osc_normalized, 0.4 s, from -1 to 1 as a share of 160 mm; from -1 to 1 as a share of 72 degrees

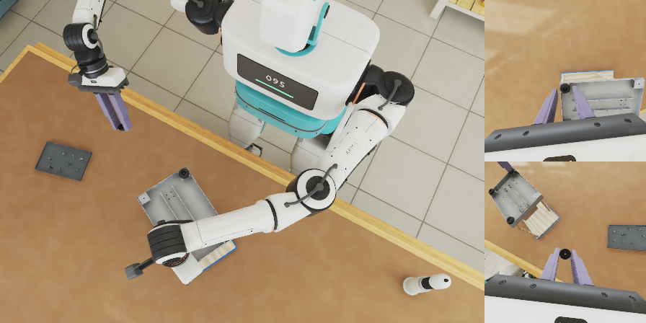R 357 -348 162, 32 40 -86, 24 -91 -33, 28. L 586 1 188, 1 0 -100, -37 -93 -1, 38. Base. Camera 624 176 1220, -30 -16 -94, -49 87 0

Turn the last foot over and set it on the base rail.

[0.139, 0.491, 0.400, 0.142, -0.086, 0.174, 0.61, -0.184, 0.110, 0.321, 0.000, -0.019, -0.458, 0.35, 0.000, 0.000, 0.000]
